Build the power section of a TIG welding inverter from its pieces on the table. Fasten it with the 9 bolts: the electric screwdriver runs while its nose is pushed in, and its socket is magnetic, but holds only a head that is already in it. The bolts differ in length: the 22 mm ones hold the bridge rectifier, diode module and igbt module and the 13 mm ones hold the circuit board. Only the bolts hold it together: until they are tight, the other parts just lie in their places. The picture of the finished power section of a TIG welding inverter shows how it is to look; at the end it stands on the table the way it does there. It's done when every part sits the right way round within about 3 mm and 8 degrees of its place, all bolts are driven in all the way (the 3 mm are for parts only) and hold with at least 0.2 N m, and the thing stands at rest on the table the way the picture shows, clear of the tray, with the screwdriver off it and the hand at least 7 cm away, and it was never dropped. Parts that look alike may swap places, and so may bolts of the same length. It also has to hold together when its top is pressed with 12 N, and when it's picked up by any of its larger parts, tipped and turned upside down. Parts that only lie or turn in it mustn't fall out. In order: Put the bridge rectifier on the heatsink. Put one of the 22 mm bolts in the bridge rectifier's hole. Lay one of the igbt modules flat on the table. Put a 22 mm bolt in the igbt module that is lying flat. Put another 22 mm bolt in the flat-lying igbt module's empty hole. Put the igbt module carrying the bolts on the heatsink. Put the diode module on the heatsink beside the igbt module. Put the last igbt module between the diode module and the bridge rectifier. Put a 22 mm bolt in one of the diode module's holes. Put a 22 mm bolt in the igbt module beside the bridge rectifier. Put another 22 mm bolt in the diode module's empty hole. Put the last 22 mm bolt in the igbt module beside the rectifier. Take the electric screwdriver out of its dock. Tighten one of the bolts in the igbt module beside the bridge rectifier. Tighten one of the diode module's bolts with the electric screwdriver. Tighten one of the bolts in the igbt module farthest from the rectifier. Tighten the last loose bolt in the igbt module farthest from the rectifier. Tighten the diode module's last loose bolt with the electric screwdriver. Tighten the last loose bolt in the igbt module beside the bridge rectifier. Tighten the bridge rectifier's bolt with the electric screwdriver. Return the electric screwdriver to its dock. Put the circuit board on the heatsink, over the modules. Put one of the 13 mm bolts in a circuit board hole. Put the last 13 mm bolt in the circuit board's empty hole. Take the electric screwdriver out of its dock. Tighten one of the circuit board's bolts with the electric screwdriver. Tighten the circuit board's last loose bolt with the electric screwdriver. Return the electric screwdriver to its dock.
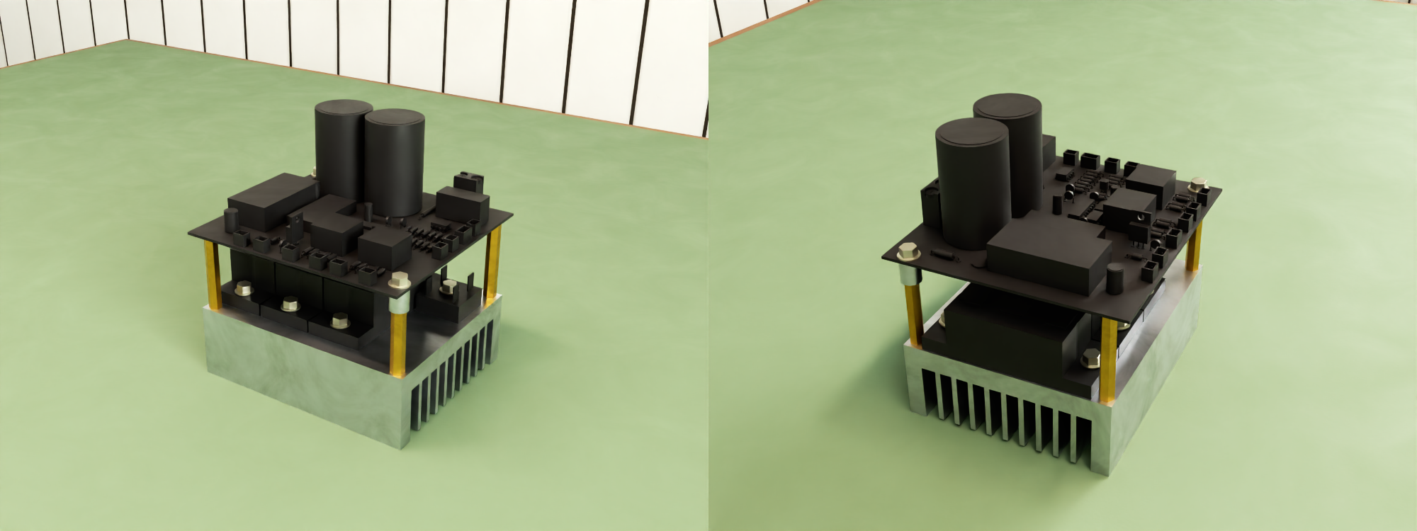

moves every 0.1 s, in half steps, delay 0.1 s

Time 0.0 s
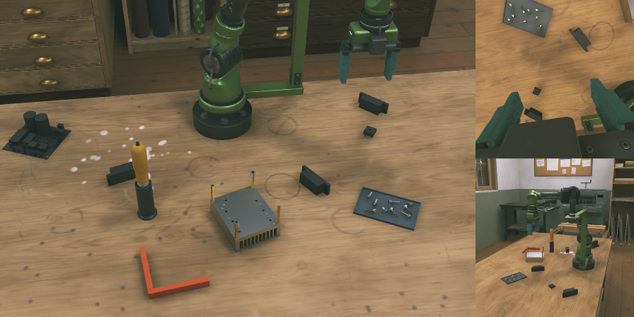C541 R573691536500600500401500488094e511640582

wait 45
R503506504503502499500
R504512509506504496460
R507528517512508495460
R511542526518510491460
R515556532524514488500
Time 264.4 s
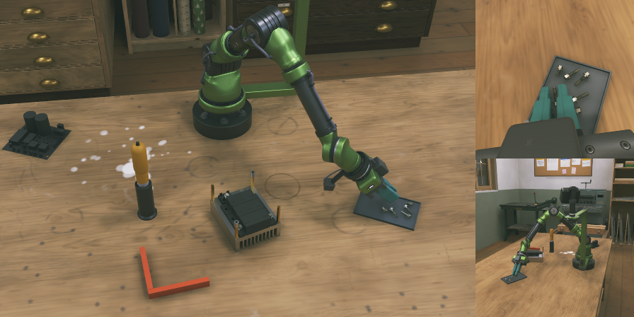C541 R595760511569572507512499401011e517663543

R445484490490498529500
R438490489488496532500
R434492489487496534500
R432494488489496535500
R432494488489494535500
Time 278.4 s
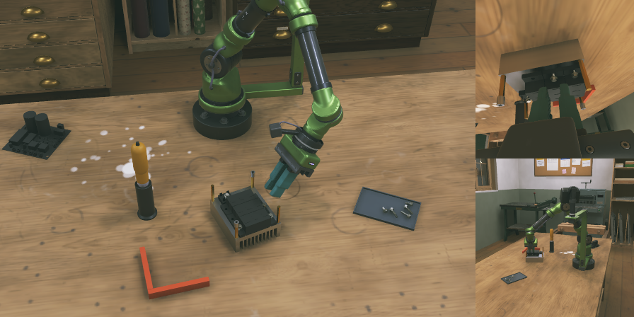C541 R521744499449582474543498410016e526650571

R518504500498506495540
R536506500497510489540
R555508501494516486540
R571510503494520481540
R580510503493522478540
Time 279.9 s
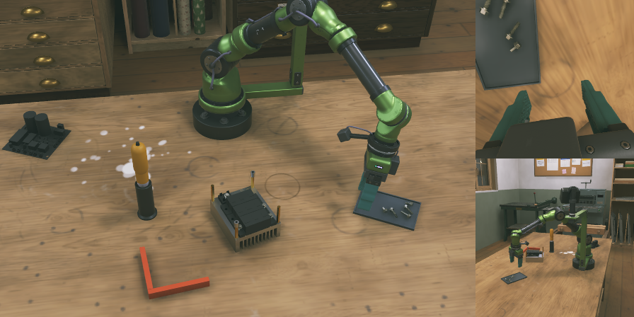C541 R577751499484597483477480405071e541663565

R564520499499520484500
R543524500499514488500
R526524502500508491500
R511518501
R503512499
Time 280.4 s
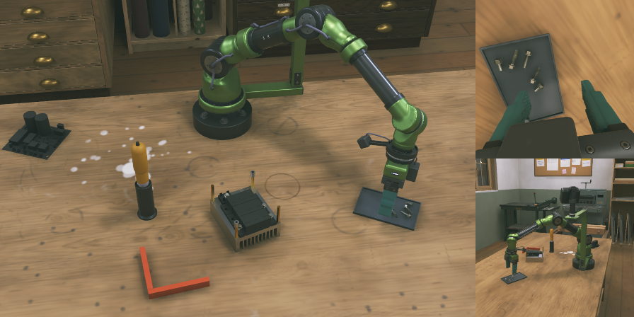C541 R590757500493599485461483409071e546670563

hold
hold
hold
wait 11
R500506500
R500516500
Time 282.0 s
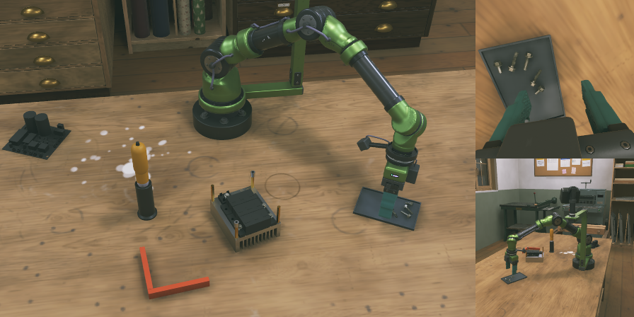C541 R590758500493599485462483409071e547671562

R500524500
R502522501
R502518501
R502514501
R501508498
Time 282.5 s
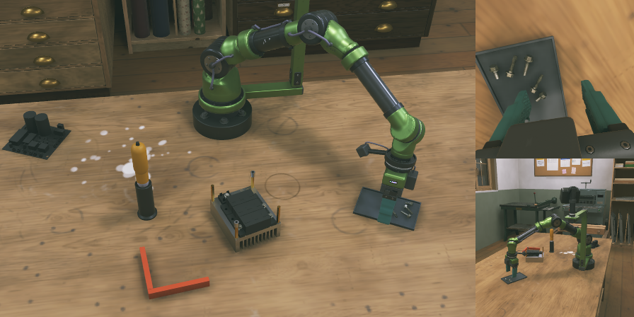C541 R590764500493599485461483409071e548673562

R499502497
R496500494
R496500491
R495500488
R495500488
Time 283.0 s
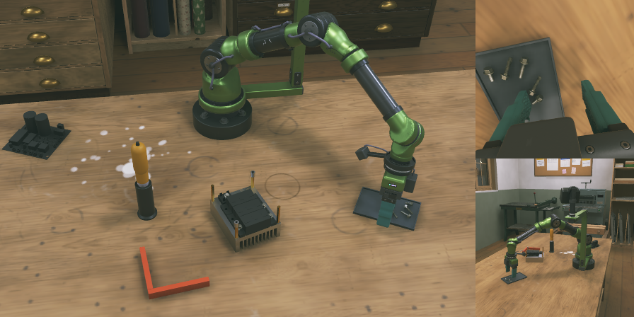C541 R590764498493599485462483409071e548674561

R494500490
R496500491
R497498492
R498492495
R498482499
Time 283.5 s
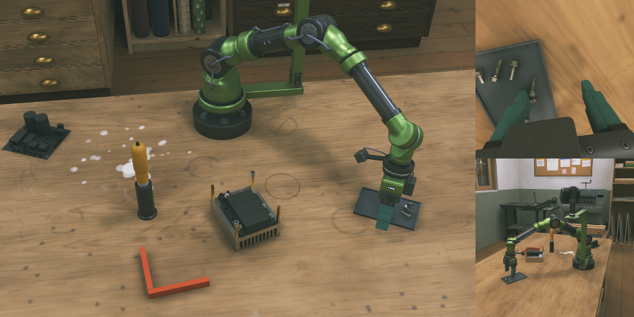C541 R588764496493599485462483409071e547675559

R501466503
R504460505
R504462502
R499472502
R499486502
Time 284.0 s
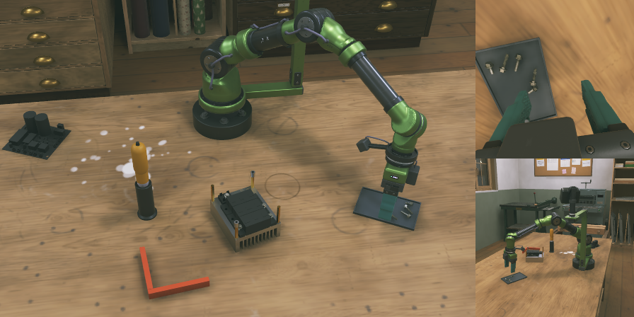C541 R589755496493599484462483409071e545671560

hold
hold
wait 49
R502500501498502499500
R502500501497504496460
R504500502496508491460
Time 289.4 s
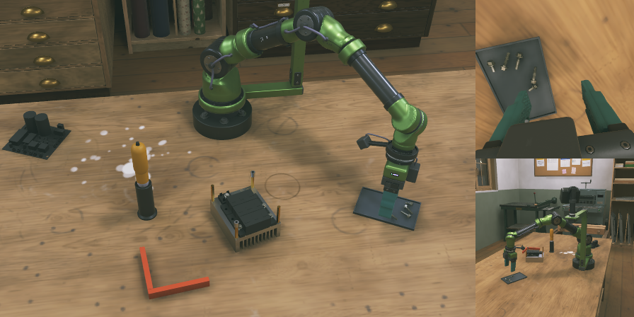C541 R589754496493599484461483410071e545670561

R505500503493510483460
R509500505491514478500
R511500505490516475460
R511500505490518475464
R510500507490518472500
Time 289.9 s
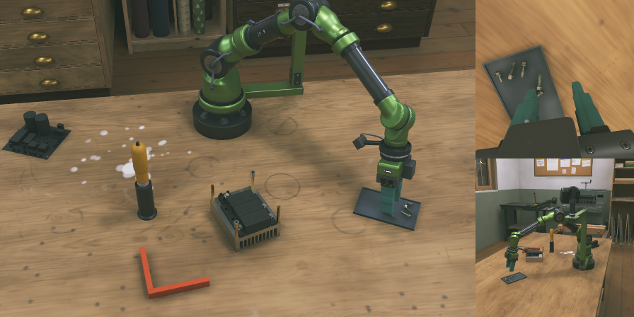C541 R591754497507597478449484416040e542665564

R510500507490516472500
R512498506492516471500e476476503
R511502505494516472500
R508506506495514475500
R506514505495510479500
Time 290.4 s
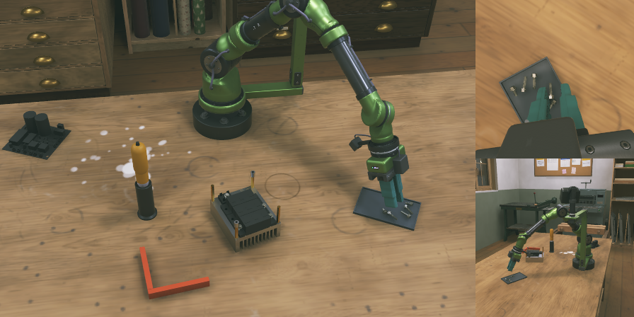C541 R593755499527590467433494426018e536658567

R505518503497508485500
R502520501
R499518502499502497500
R500510500
R500504500
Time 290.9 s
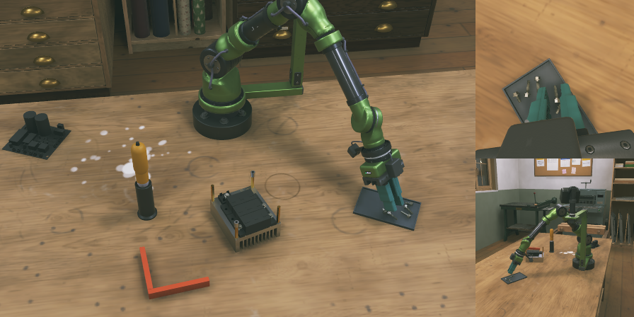C541 R594759500535586463428500431018e535658565

hold
hold
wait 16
R500504500
R500510500
R501514498
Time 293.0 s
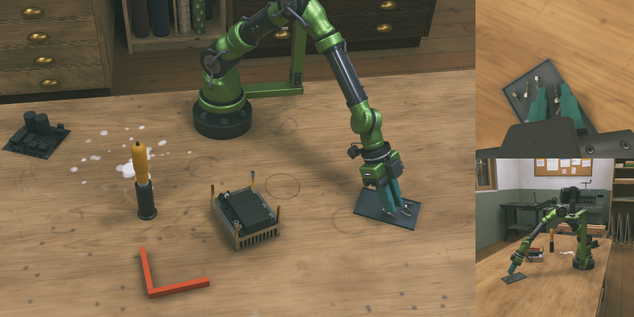C541 R594760500535586463428500431018e536659565

R501518498
R500518500
R500518500
R500512500
R502506501
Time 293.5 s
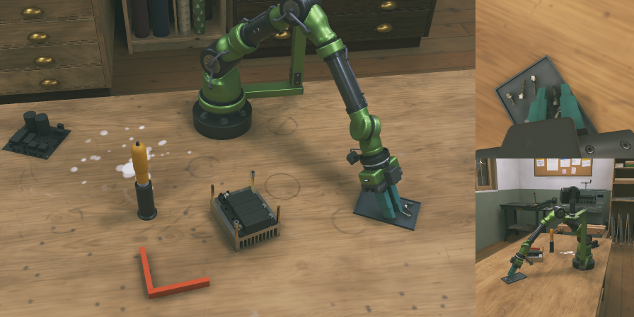C541 R594765500535586463428500431018e537661563

hold
R500502500
R500500500500502500482
R500500500
hold
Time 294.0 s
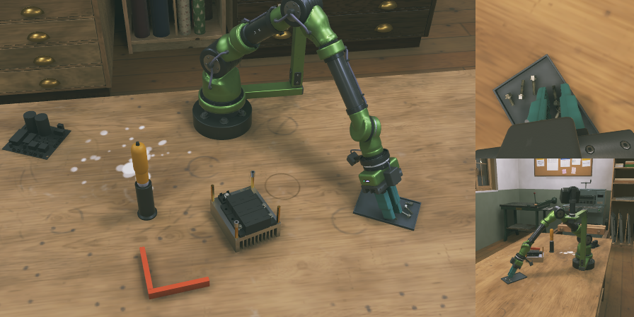C541 R595765500535586462427500431018e537661563

hold
hold
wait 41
R500496500
R501490498
R496482498501498503500
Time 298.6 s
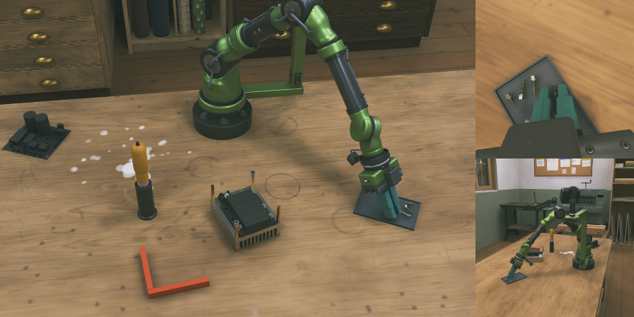C541 R595765500535586462427500432011e537661563

R489476499503496508500
R479478502505492516500
R469484504506490523500
R461490507509486527500
R456492507510484530500
